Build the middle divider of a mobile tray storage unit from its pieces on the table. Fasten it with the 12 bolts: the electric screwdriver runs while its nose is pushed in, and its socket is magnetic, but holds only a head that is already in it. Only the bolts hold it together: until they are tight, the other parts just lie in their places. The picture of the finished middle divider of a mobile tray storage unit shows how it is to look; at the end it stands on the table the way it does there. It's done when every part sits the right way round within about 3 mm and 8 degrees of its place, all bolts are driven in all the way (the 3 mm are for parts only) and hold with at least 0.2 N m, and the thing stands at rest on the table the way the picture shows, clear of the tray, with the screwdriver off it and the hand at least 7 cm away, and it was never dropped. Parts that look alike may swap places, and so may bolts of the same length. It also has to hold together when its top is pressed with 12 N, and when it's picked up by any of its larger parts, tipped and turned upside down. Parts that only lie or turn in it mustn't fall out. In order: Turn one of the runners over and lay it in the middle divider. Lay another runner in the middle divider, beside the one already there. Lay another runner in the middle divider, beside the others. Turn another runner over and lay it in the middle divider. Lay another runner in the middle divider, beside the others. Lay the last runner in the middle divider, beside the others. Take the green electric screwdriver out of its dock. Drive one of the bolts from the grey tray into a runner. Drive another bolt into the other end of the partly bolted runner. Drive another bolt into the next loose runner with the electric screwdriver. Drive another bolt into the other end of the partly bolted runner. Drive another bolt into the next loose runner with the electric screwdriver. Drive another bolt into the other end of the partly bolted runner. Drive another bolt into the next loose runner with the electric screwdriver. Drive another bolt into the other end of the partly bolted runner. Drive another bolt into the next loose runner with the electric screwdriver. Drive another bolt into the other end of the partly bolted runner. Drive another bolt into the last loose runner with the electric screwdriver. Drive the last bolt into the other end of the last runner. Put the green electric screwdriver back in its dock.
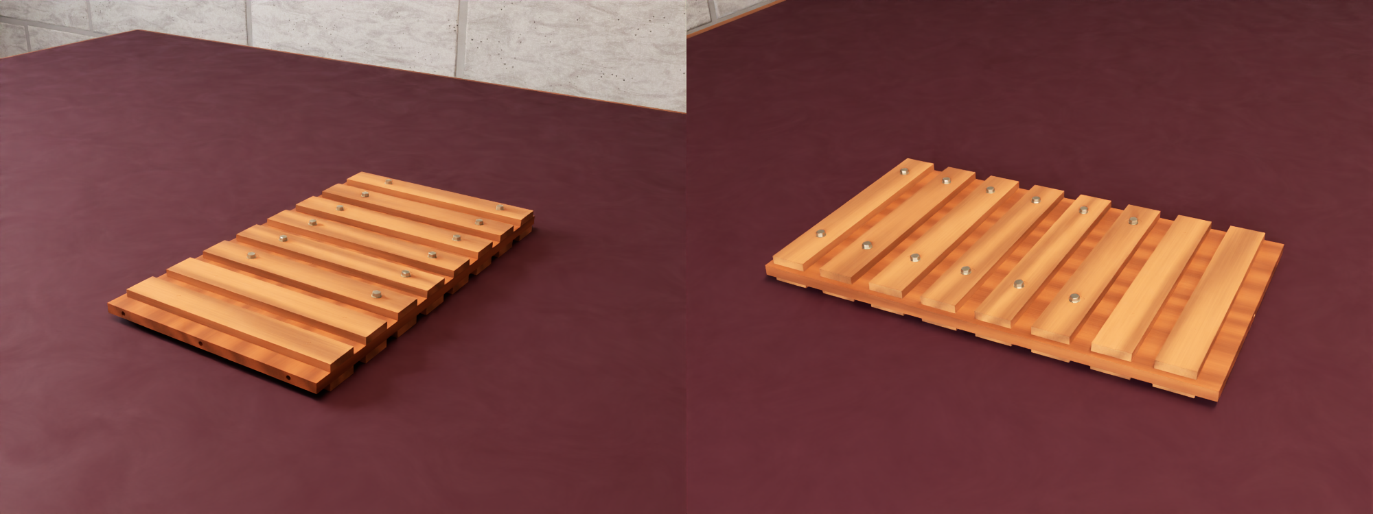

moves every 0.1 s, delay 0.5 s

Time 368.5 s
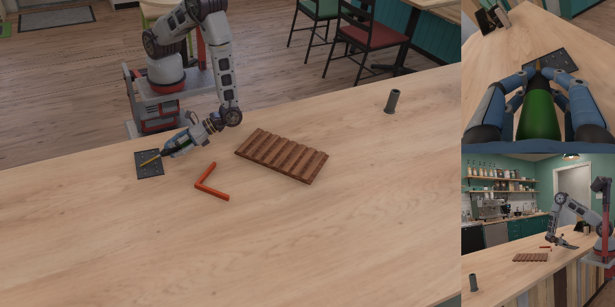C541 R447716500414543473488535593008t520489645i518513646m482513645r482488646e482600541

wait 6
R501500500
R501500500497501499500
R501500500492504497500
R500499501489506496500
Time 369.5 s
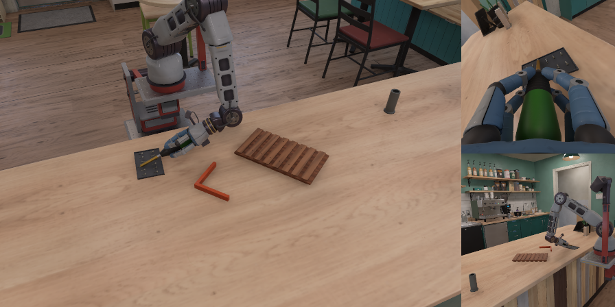C541 R447716500414543473488535593008t520489645i518513646m482513645r482488646e482600541

R500499501488506496500
R500500500491504497500
R499500500
hold
R499499500
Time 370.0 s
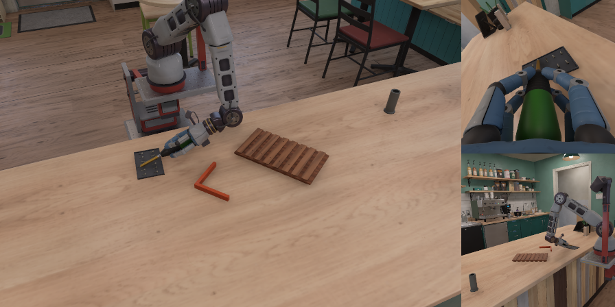C541 R447716500414543473491540591008t520489645i518513646m482513645r482488646e483600541

hold
hold
R499500499
hold
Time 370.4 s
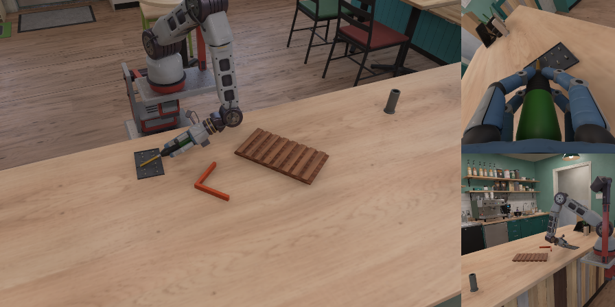C541 R447716500414542473498551586008t520489645i518513646m482513645r482488646e483600541

R500499500r500522489
hold
hold
R500500500
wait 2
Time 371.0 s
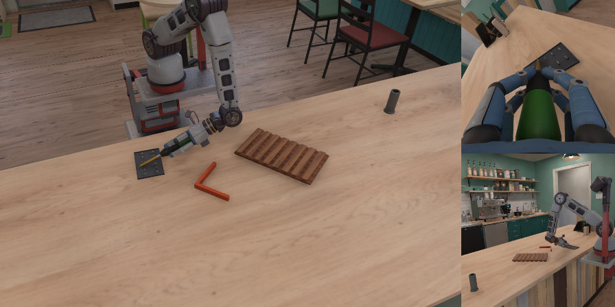C541 R447716500414543473498551586008t520489645i518513646m482513645r482488646e483600541

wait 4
R501500500
R501500501498501499500
R501499501493503498500
R500499500489505496500
R500499500488506496500
R499499500490505496500
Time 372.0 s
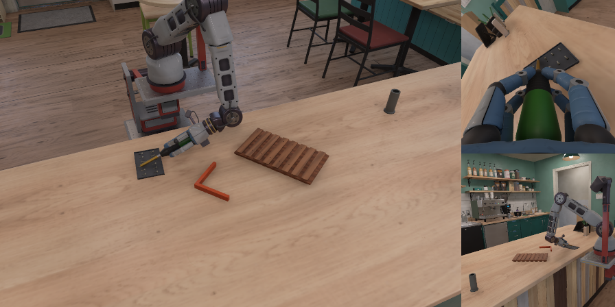C541 R447716500414543473498551586008t520489645i518513646m482513645r482488646e483600541

R499500500494503498500
hold
hold
R500499500
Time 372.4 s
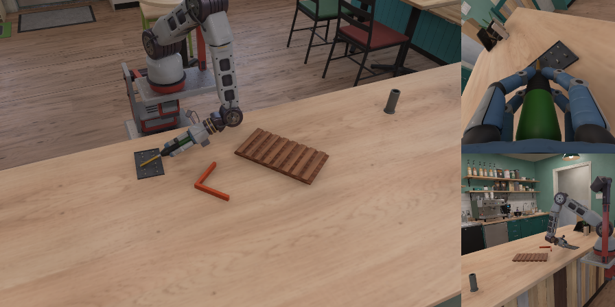C541 R447716501414542473503558581008t520489645i518513646m482513645r482488646e483600541

hold
hold
hold
hold
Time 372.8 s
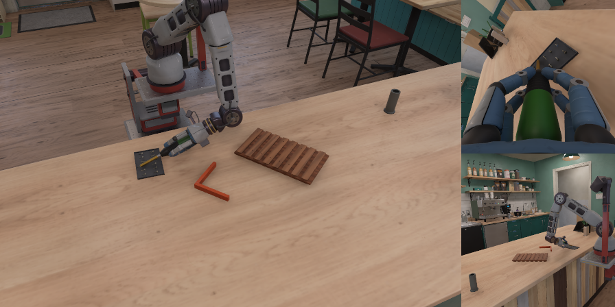C541 R447716501414542473509566575008t520489645i518513646m482513645r482488646e483600541

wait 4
R500499500
R499498500
R499496500
R499496500
R500496500
R502497500
R505497501
R508499502
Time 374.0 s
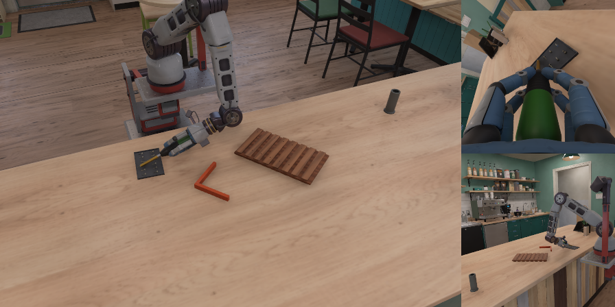C541 R447716501414542473509566575008t520489645i518513646m482513645r482488646e483600541

R510499503
R511500504
R509500503
hold
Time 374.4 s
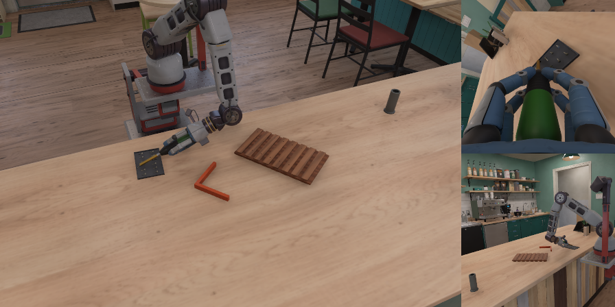C541 R447715501414542473509566575008t520489645i518513646m482513645r482488646e482599542

R501499500
hold
hold
hold
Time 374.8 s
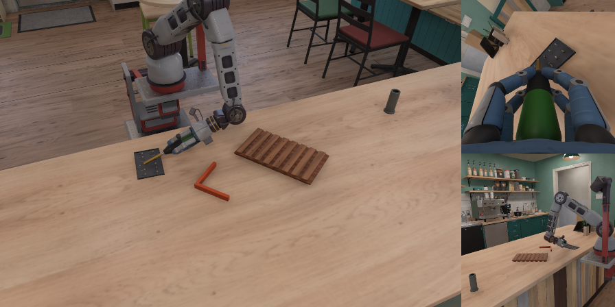C541 R451714502414542473509566575008t520489645i518513646m482513645r482488646e484599543

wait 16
R501496500
R501493501499500499500
R500492500498501496500
R497491499496503493500
R494489498494505490500
R492487497492507487500
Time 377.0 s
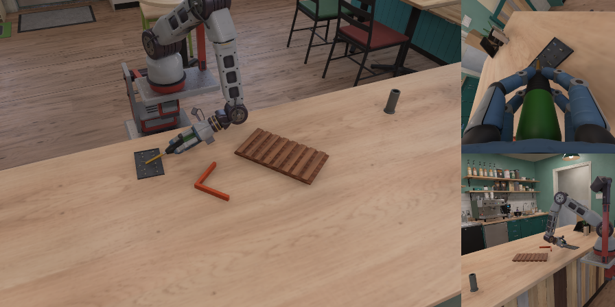C541 R452715502414542473509566575008t520489645i518513646m482513645r482488646e485599544

R489485496490509483500
R487483495489512480500
R485482495489514479500
R484482494489515478500
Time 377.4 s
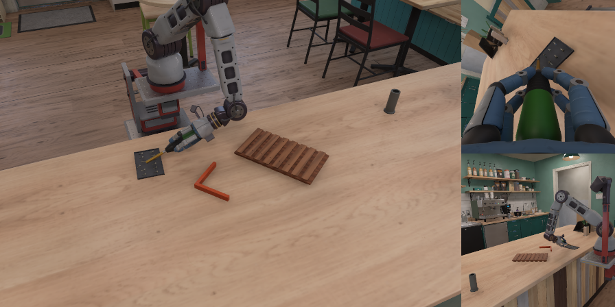C541 R452712502415546473513568573008t520489645i518513646m482513645r482488646e482595546

R481483494490517477500
R480484493491518477500
R479486493492519478500
R479487493493520478500
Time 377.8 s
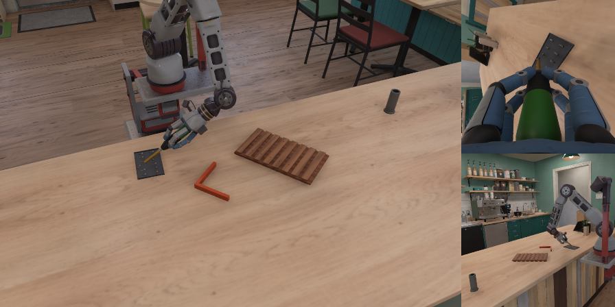C541 R448707500425561476539571559008t520489645i518513646m482513645r482488646e470584550

R478489493495521479500
R477490493496521479500
R477492493497522480500
R477493493499521481500
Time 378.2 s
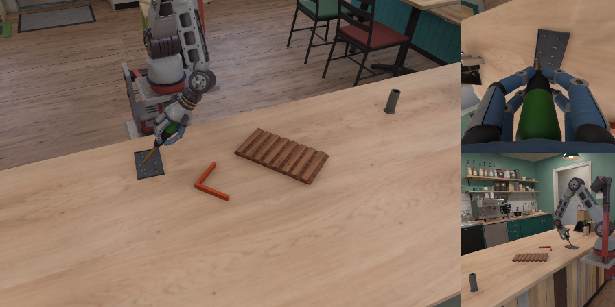C541 R440700498443580482572559536008t520489645i518513646m482513645r482488646e454573558

R479496493501519483500
R481497494501517486500
R485499495501514489500
R489499496501511491500
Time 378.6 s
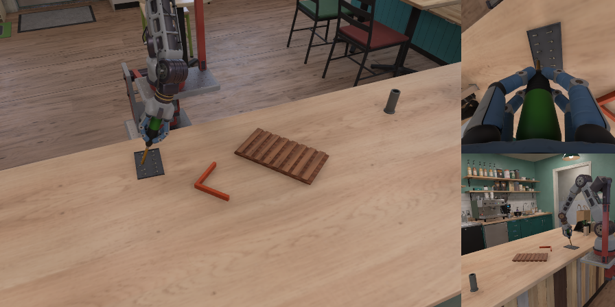C541 R432696495466593489594535506008t520489645i518513646m482513645r482488646e440567563

R492500498501508494500
R494499499501505496500
R496499499501503497500
hold
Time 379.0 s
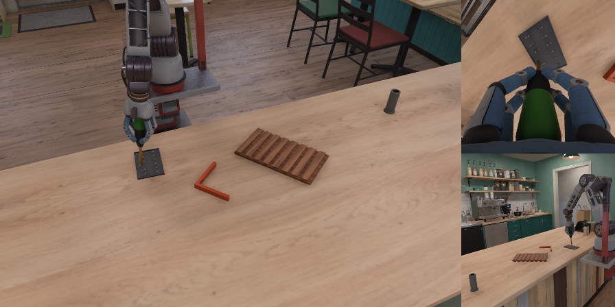C541 R424695492488599495597511478008t520489645i518513646m482513645r482488646e430567563

R499500500500501499500
hold
R500499500
hold
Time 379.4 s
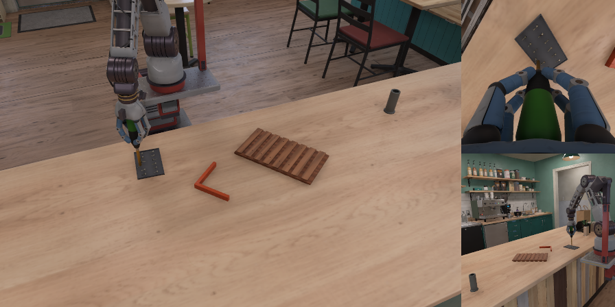C541 R420695491498600497594501466008t520489645i518513646m482513645r482488646e427568561

hold
hold
hold
hold
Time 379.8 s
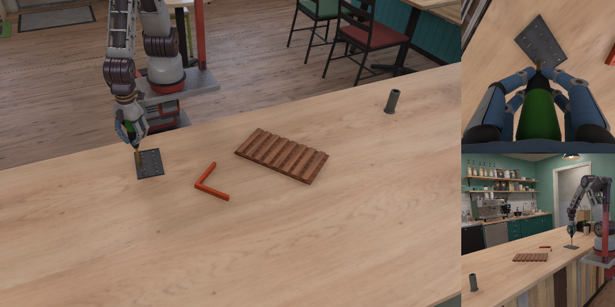C541 R419695491500600498593500464008t520489645i518513646m482513645r482488646e426568561

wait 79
R499499502500501500500
R497500504501502501500
R496500505
R497501504
R498501503
R499501502
R499501501
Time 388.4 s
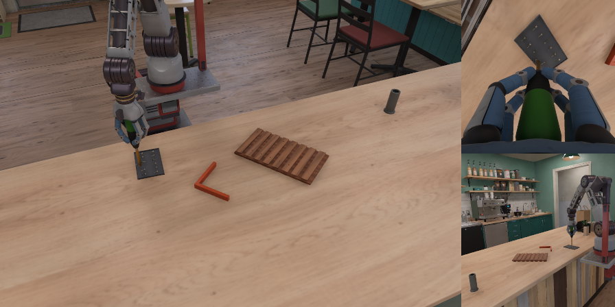C541 R419695491499600498593500463008t520489645i518513646m482513645r482488646e426568561

R500501500
R500502500
R500502500
hold
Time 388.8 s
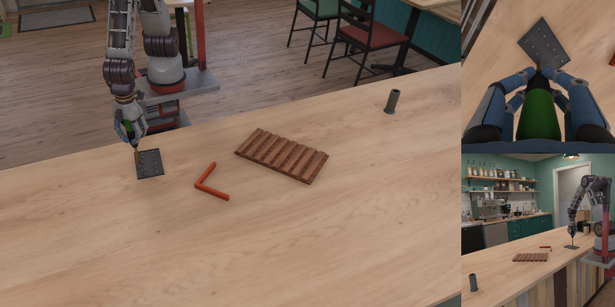C541 R418696493499600499593501463008t520489645i518513646m482513645r482488646e425568561

R500499500
hold
hold
hold
